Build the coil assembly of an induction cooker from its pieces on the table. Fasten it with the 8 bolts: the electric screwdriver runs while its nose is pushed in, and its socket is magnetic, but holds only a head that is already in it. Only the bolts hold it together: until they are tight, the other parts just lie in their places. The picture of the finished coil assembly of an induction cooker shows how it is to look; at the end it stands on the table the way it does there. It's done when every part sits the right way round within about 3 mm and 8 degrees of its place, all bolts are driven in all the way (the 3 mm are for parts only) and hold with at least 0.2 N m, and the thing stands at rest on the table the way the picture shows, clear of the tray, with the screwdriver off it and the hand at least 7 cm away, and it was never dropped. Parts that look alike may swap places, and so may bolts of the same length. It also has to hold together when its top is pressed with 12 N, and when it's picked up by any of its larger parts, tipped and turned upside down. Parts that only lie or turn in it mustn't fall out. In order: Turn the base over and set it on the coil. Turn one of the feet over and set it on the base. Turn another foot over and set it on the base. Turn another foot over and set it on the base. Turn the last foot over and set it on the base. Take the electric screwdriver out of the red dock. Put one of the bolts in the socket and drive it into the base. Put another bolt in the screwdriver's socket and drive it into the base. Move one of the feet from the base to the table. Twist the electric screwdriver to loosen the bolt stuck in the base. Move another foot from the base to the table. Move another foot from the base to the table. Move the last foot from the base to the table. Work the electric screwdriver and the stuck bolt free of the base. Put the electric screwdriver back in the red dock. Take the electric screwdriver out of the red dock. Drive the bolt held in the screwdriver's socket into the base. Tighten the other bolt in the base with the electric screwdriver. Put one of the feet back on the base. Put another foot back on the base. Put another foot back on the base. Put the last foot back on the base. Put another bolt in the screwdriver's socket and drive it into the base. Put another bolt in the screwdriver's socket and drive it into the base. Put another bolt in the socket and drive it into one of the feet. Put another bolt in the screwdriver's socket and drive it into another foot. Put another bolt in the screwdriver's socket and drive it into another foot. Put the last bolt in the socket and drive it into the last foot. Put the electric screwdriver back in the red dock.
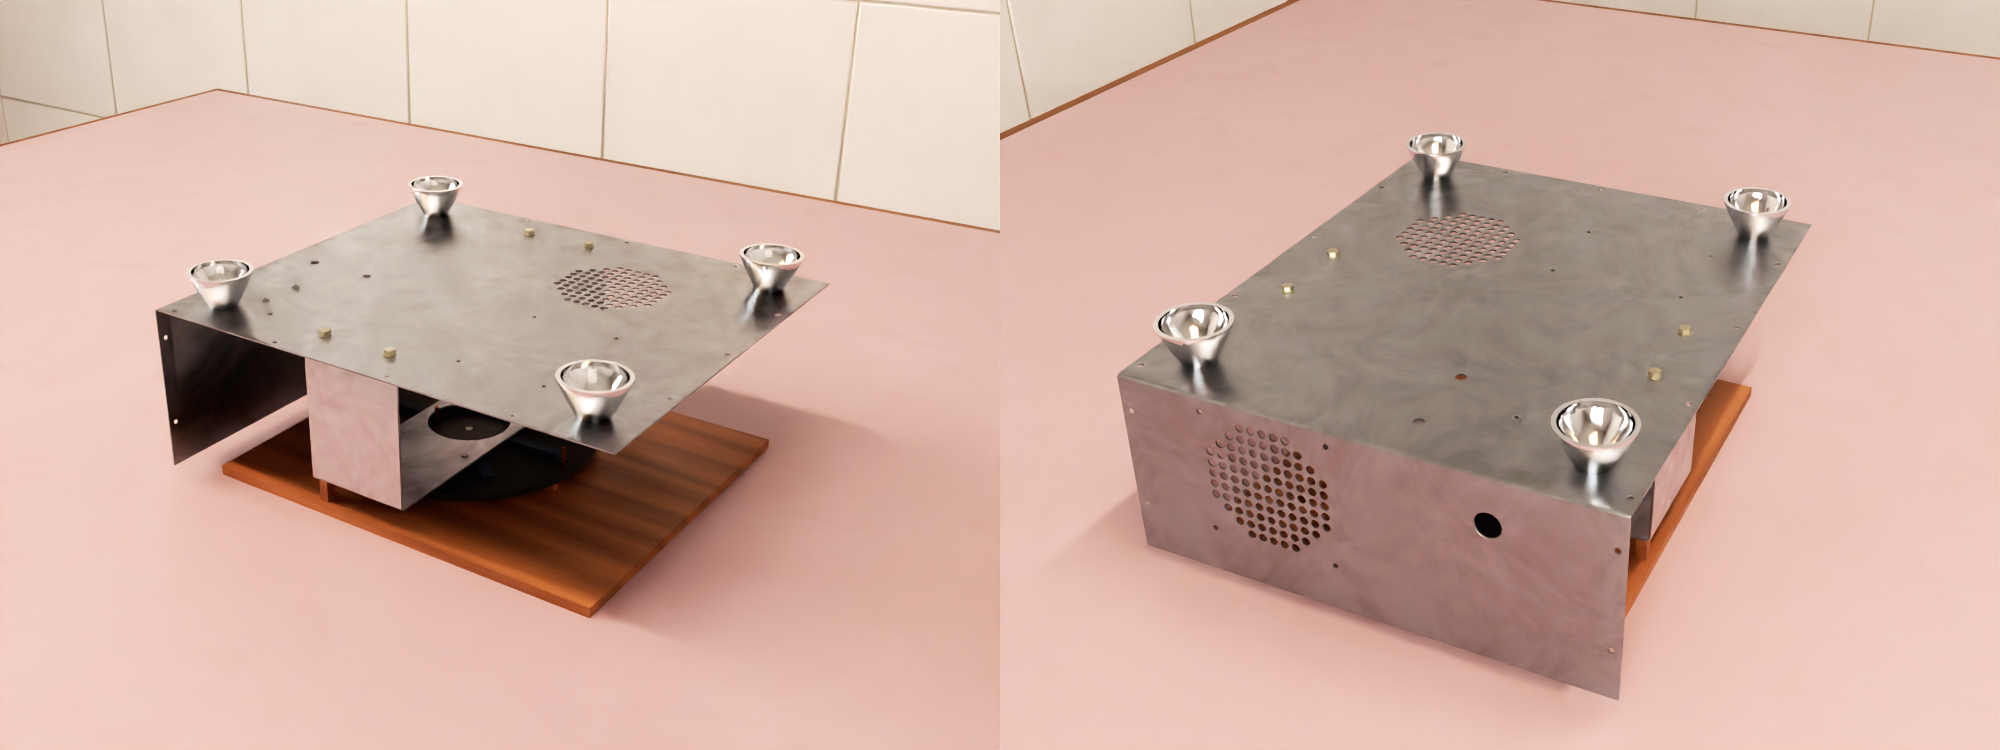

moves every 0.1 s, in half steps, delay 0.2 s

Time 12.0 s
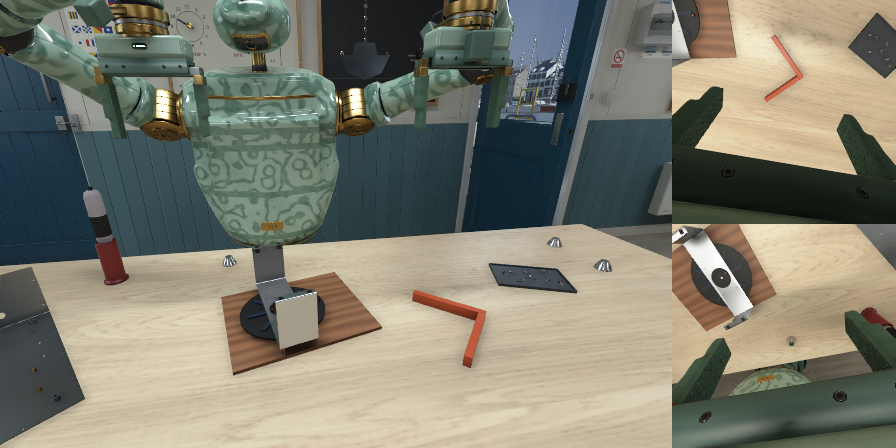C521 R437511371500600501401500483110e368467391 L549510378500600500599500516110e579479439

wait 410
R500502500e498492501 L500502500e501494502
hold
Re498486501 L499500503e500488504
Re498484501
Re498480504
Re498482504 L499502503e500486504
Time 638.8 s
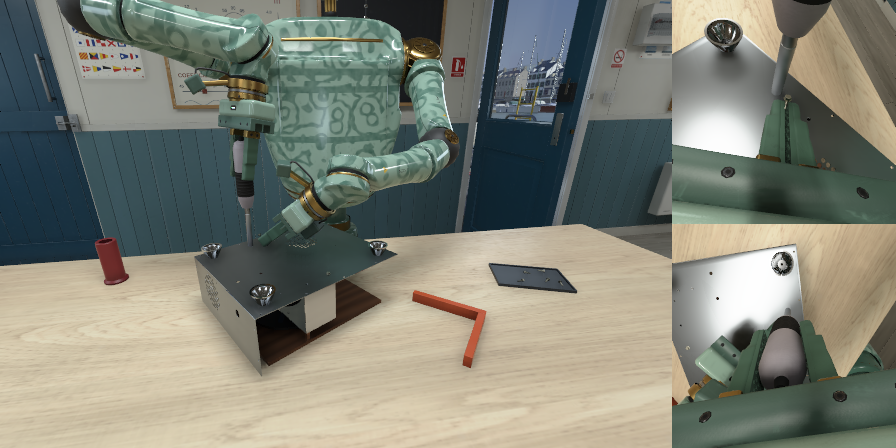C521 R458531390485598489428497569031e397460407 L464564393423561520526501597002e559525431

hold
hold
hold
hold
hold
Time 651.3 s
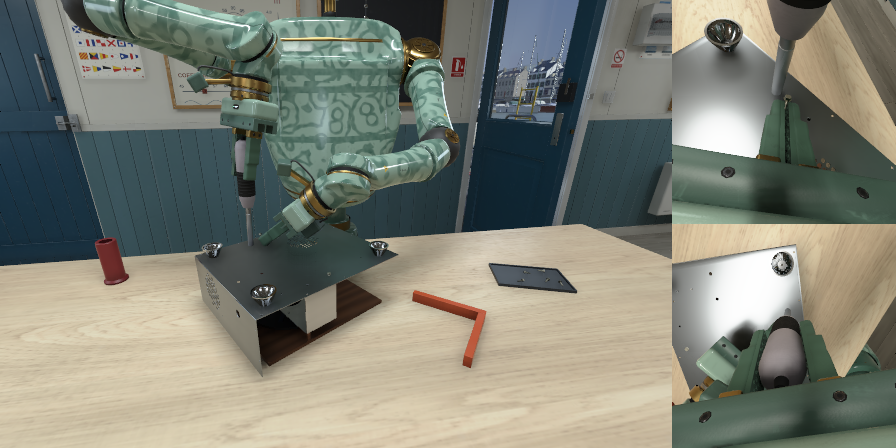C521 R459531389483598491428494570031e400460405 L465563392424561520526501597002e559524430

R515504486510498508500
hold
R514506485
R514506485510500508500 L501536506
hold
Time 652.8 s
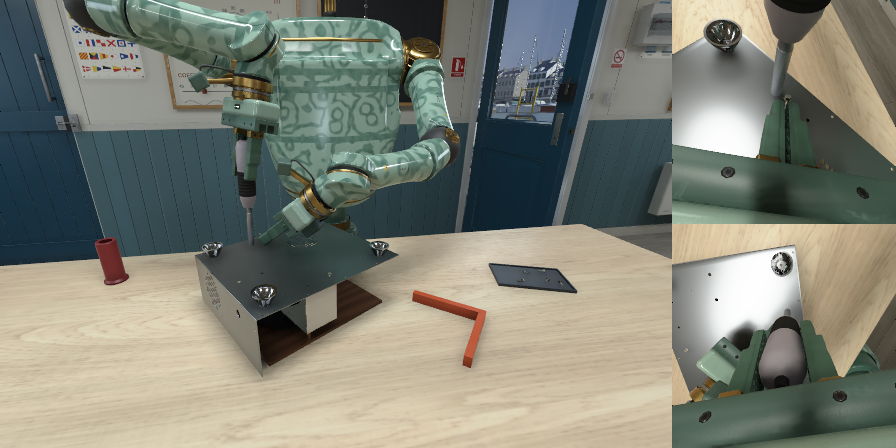C521 R460531389482598491429493570031e401459405 L465563392424562519526502597002e559524430

hold
hold
hold
hold
hold
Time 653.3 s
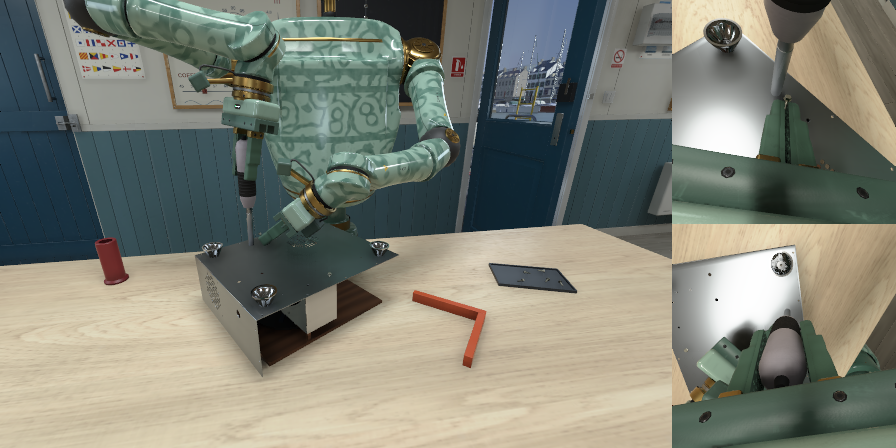C521 R460531389482598491429493570031e401459405 L465563392424562519526502597002e559524430

hold
hold
hold
hold
hold
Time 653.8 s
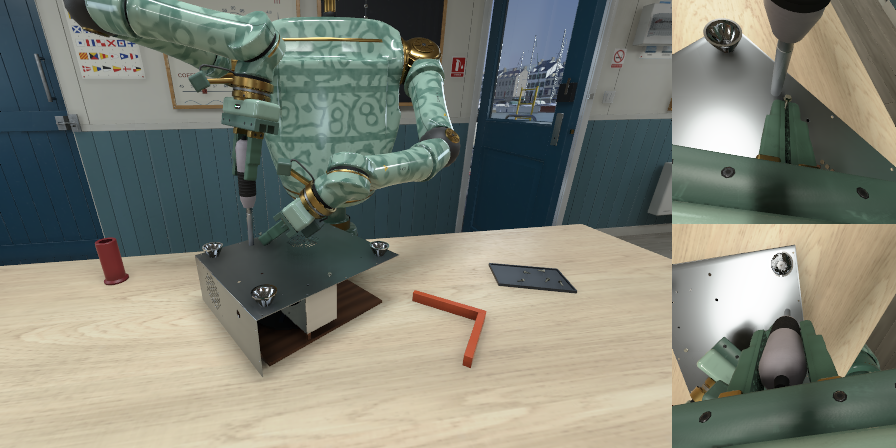C521 R460531389482598491429493570031e401459405 L465563392424562519526502597002e559524430

hold
hold
hold
hold
hold
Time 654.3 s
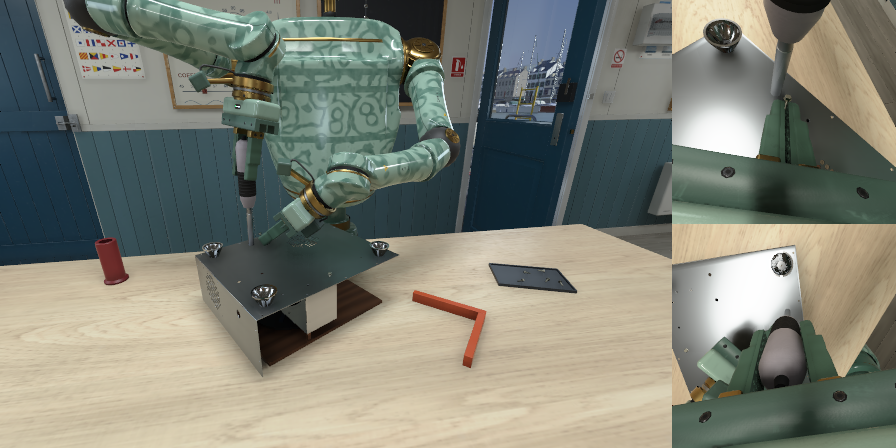C521 R460531389482598491429493570031e401459405 L465563392424562519526502597002e559524430

hold
hold
hold
hold
hold
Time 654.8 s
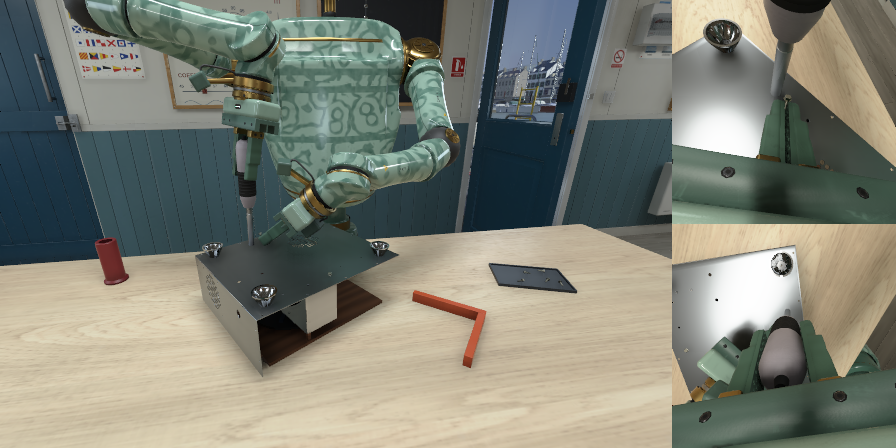C521 R460531389482598491429493570031e401459405 L465563392424561519526502597002e559524430

hold
hold
hold
hold
hold
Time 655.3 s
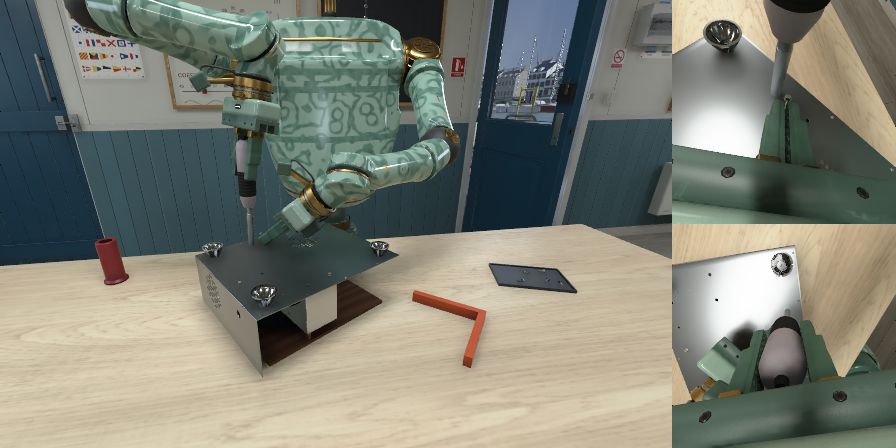C521 R460531389482598491429493570031e401459405 L465563392424562519526502597002e559524430

hold
hold
hold
hold
hold
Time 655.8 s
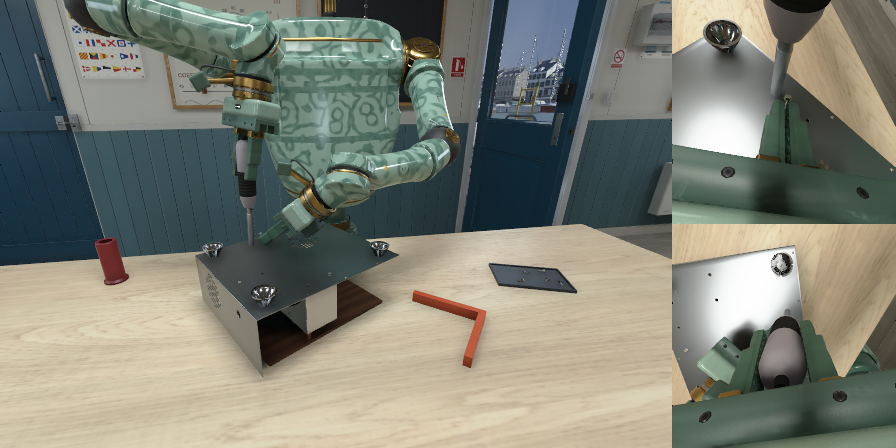C521 R460531389482598491429493570031e401459405 L465563392424562519526502597002e559524430

hold
hold
hold
hold
hold
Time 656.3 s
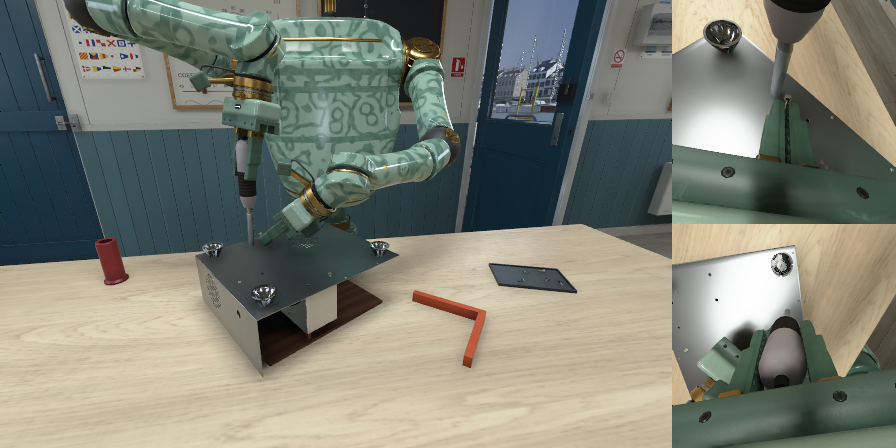C521 R460531389482598491429493570031e401459405 L465563392424562519526502597002e559524430

hold
hold
hold
hold
hold
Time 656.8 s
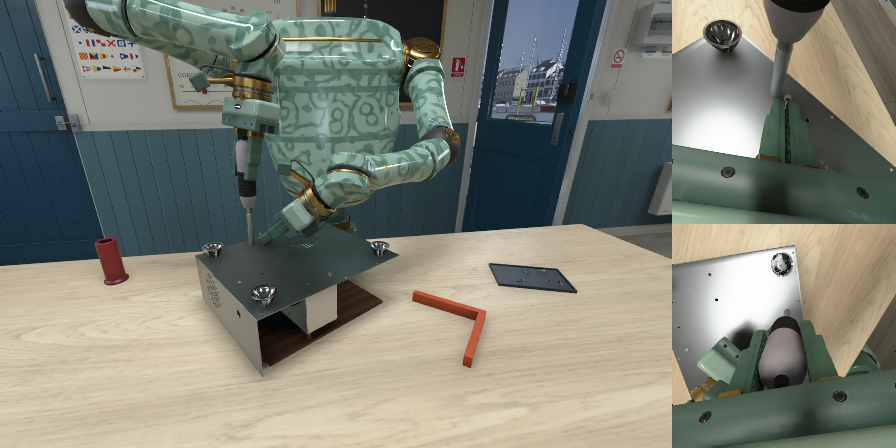C521 R460531389482598491429493570031e401459405 L465563392424562519526502597002e559524430

hold
hold
hold
hold
hold
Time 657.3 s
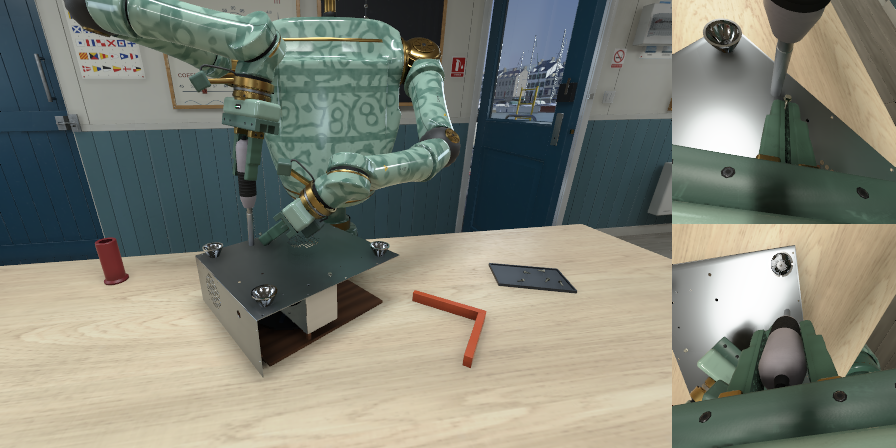C521 R460531389482598491429493570031e401459405 L465563392424562519526502597002e559524430

hold
hold
hold
hold
hold
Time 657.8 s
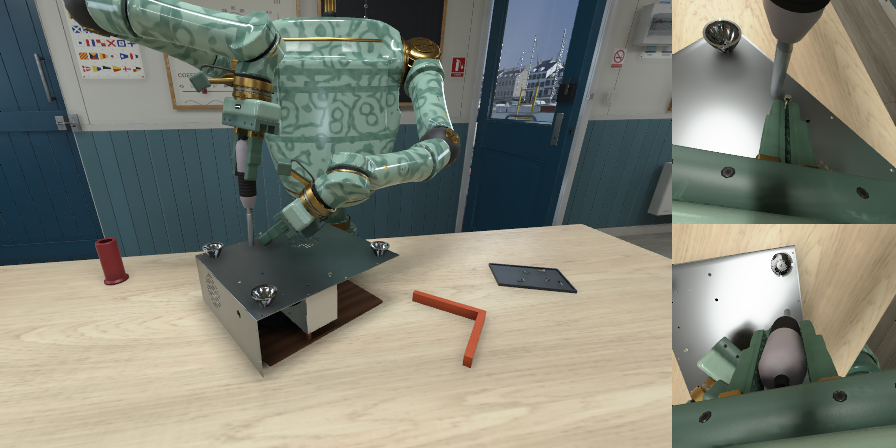C521 R460531389482598491429493570031e401459405 L465563392424562519526502597002e559524430

hold
hold
hold
hold
hold
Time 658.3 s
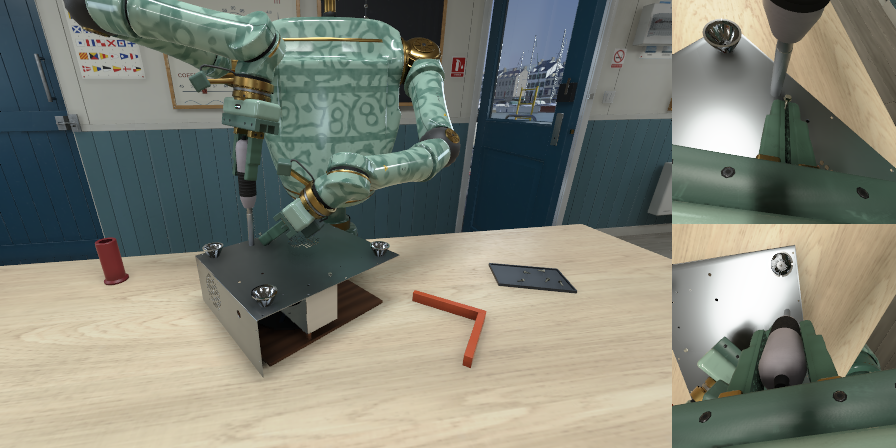C521 R460531389482598491429493570031e401459405 L465563392424562519526502597002e559524430

hold
hold
hold
hold
hold
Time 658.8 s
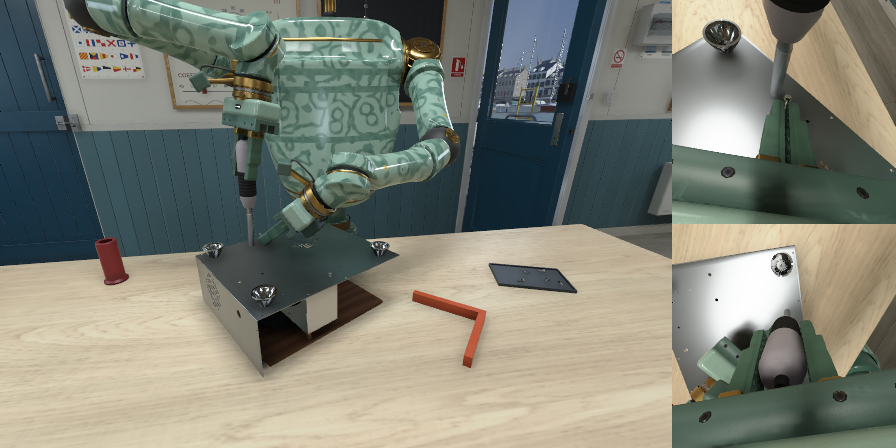C521 R460531389482598491429493570031e401459405 L465563392424562519526502597002e559524430

hold
hold
hold
hold
hold
